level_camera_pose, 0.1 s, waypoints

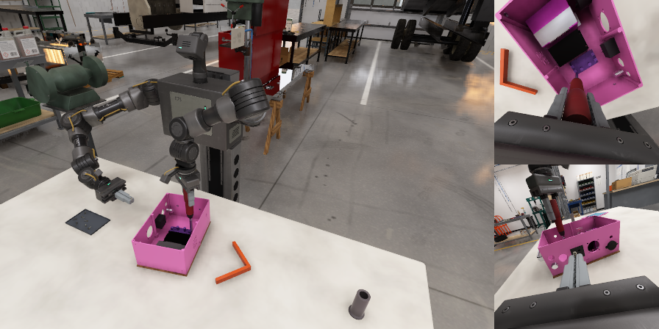R -433 710 851, 89 16 -43, -44 0 -90, 2. L -188 657 801, 0 100 0, -56 0 83, 35. Base. Camera 838, 2 53 85, 100 -4 0
R392678463589516457456500410002 L453664450500600500444500583035 B500500500

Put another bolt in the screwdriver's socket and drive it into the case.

R392678462589517457456501410000 L453660450500600500444500583022 B500500499
